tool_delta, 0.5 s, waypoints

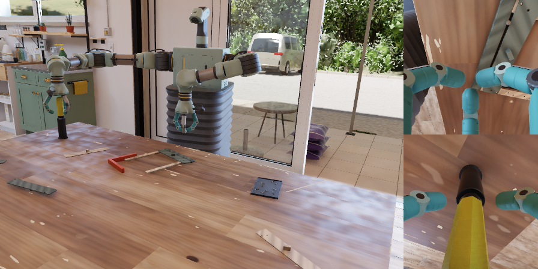R -711 397 1638, 0 100 -1, -85 0 53, 59, tips 0 -37 139, 32 19 139, -33 19 138. L -66 427 1441, 0 100 0, -7 0 -100, 14, tips 0 15 133, 13 -8 133, -13 -8 133. Base. Camera 536, 1 29 96, 100 -3 0

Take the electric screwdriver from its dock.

R500499506498502500499t500500499i500500500m500501500 L500500500500500500499t500500500i500500500m500500500 B500500500
